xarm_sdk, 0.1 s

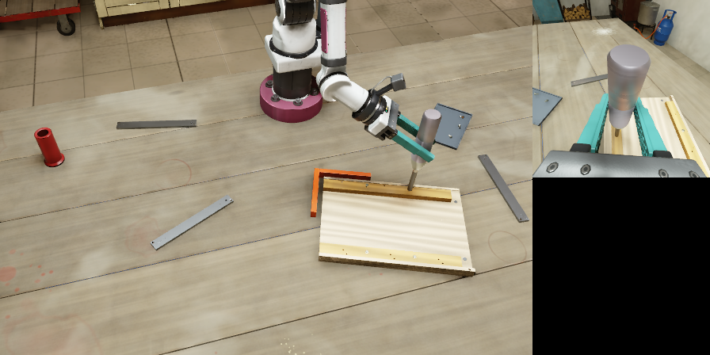R 396 168 917, 43 74 -52, 87 -50 0, 36. Camera 1045 -352 1668, -65 18 -74, 26 97 0
arm.set_servo_cartesian([396.0, 167.9, 917.5, -179.9, -58.8, 60.0])
arm.set_gripper_position(381)

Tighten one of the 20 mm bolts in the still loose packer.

arm.set_servo_cartesian([395.0, 168.2, 915.6, -180.1, -58.6, 60.2])
arm.set_gripper_position(0)
